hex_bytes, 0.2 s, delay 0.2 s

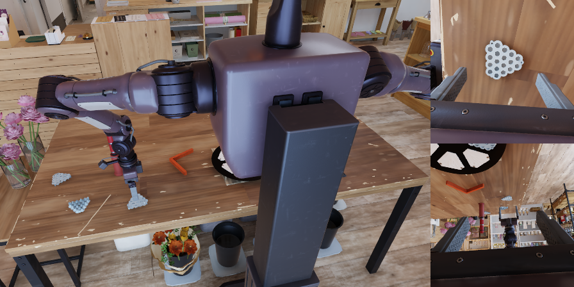R 237 600 986, -75 64 -16, 21 0 -98, 100. L -324 801 844, 0 100 0, -31 0 95, 104. Base. Camera 1644, -1 58 82, 100 1 0

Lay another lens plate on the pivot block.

80080080080080080017E7FE82791B8088007D82A7800800800
